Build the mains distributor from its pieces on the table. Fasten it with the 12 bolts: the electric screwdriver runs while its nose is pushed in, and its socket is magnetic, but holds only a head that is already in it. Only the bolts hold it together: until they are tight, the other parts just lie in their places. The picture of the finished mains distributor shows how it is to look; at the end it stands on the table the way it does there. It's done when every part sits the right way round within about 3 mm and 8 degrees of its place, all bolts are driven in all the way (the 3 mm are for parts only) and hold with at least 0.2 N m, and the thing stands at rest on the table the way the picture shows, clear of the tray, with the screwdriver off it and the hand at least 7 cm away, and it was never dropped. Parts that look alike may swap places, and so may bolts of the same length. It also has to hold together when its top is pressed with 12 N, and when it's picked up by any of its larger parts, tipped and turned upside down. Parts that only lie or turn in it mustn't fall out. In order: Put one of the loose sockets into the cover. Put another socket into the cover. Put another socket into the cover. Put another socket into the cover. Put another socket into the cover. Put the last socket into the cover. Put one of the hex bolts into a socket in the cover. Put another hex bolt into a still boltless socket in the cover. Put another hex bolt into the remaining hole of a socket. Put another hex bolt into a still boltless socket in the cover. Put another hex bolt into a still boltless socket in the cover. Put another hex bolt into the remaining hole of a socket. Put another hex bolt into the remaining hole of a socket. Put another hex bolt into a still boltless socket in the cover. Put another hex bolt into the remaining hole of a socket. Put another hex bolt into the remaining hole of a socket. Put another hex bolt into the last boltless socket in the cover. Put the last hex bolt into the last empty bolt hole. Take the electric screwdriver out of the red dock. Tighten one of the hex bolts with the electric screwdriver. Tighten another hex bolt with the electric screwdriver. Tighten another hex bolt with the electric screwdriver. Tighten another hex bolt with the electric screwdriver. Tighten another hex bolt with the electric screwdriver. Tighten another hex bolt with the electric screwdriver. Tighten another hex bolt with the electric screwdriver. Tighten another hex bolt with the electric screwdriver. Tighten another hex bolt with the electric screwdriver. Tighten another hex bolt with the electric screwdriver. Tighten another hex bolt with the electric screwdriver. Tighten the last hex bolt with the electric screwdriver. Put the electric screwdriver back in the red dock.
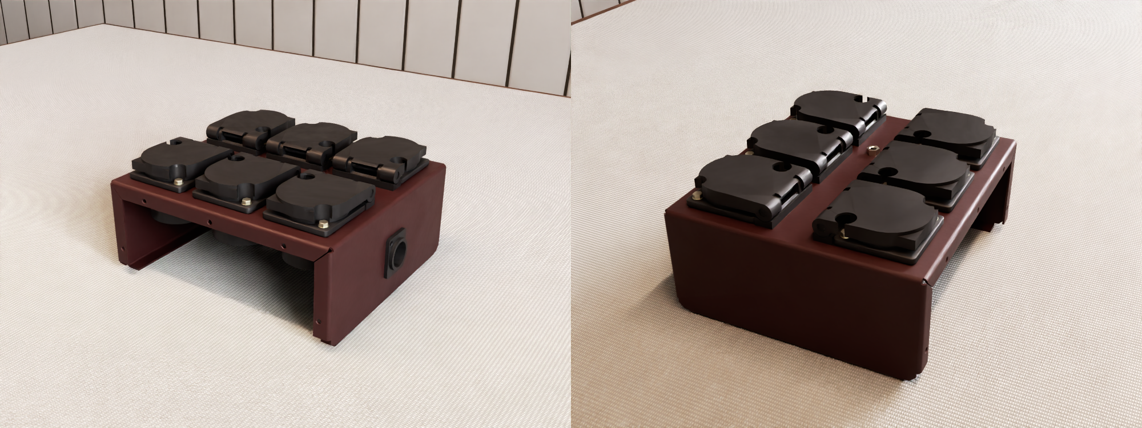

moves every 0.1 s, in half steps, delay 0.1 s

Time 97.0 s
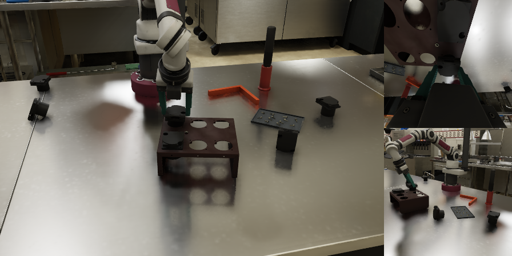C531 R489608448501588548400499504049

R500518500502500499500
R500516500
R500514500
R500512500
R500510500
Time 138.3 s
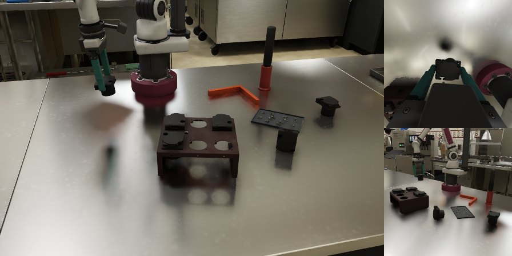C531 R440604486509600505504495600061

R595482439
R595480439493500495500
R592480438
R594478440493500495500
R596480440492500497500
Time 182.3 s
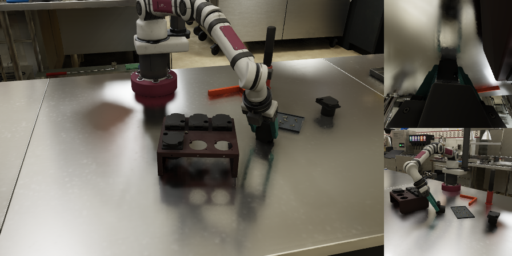C531 R550624456528585544415501552049

R487458476475492511500
R478454466462488514500
R472452458453486517500
R468452454449486518500
R467452449446486517500
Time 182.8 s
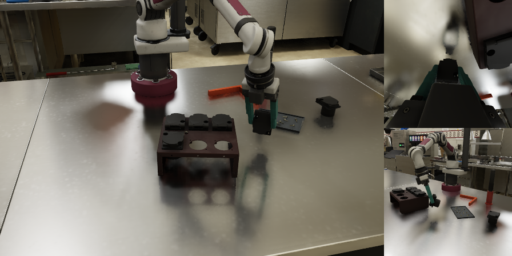C531 R544612447513598513410507542049

R464450446445484519500
R458450446443484520500
R450454445443484520500
R444460445446484520500
R443466446449482520500
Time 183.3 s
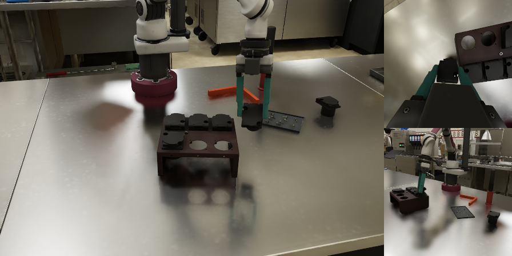C531 R533601434500595469404508526049

R445472449452482518500
R451482458459480514500
R456494467468482512500
R468508478479486510500
R480520489487490506500
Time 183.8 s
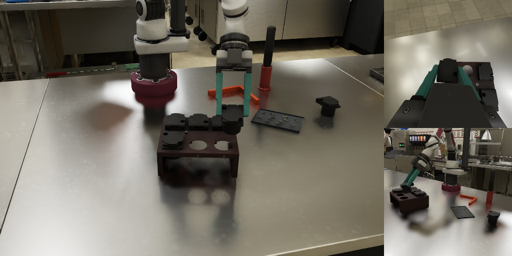C531 R520596423497577437400502507049

R488526495
R494526500498498501500
R498516501
hold
hold
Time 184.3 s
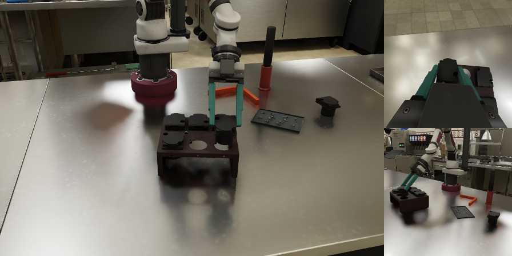C531 R518601422498575434400500503049

R500500500
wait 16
R500502500
R499508498
R497514500
R497514500499498498500
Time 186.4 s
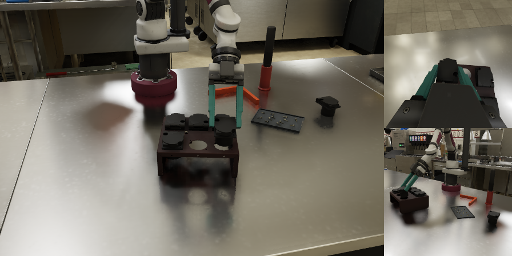C531 R518604422498575434400500503049

R499510498
R500506497
R499504496
R499506498493500501500
R498508504483502502500
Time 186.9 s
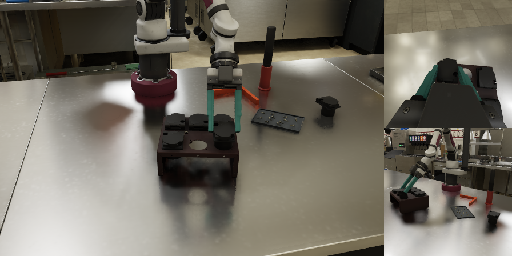C531 R518605421499573432400500502049

R498510507477502501500
R498514507480500501500
R500516506489498499500
R500516503
R501516502500500500500
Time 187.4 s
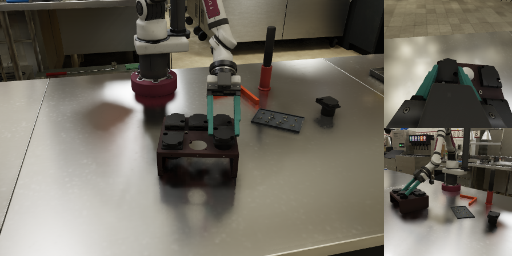C531 R518609423499563423400501502049

R501516502
R501514502
R500512503
R501508502
R501508502
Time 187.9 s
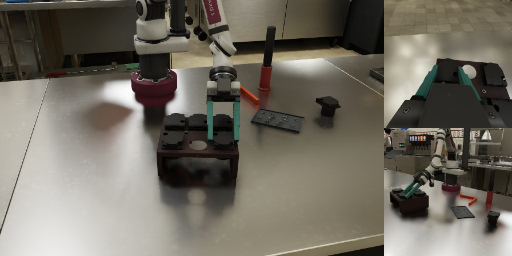C531 R518612423498563423400500503049

hold
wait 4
R501504502502500499514
R501504502502500499509
hold
hold
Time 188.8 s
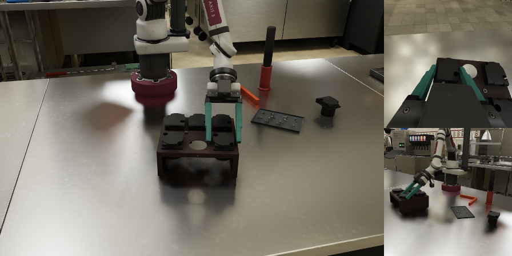C531 R518613423498563423400501503063

hold
hold
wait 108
R500490503
R500476506
R504462510500502500500
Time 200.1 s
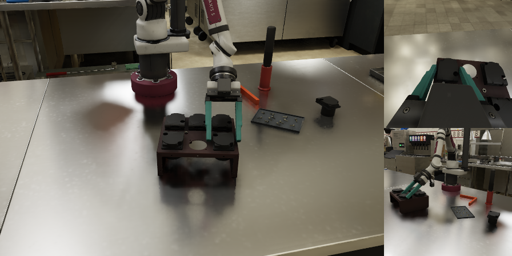C531 R518611424498564423400501503058

R510456515500504497521
R525458523499512493500
R542464530499520487500
R559474541503528482500
R576488554506534476500
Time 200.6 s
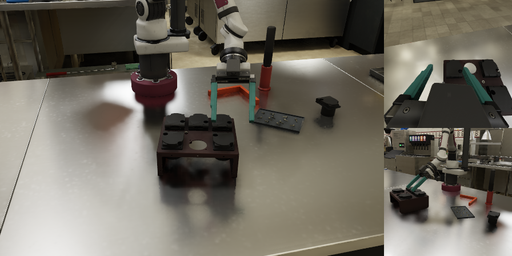C531 R527601431493564424402510517079

R586498563509536474500
R592504566513538473500
R592510569518536471500
R591514572522534470500
R591514572523532469500
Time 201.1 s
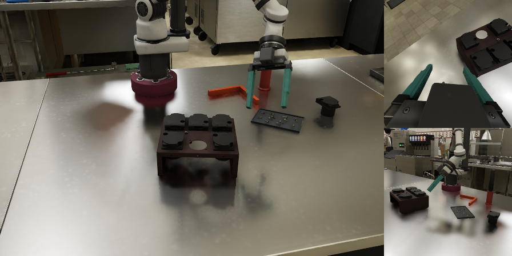C531 R550602448486576436419528551079

R593514573526530469500
R591518575531528468500
R590522576533526468500
R589524579536522469500
R588522580538520467500
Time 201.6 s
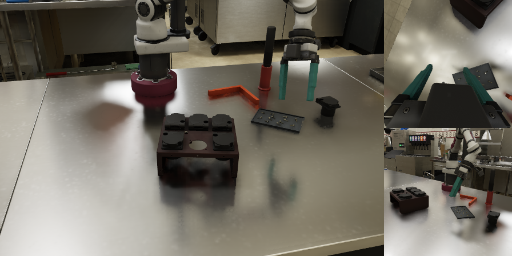C531 R577607471498594465446528579079

R588522583539518466500
R591524583542516466500
R589526581543512468500
R584526578542510469500
R569524567537508473500
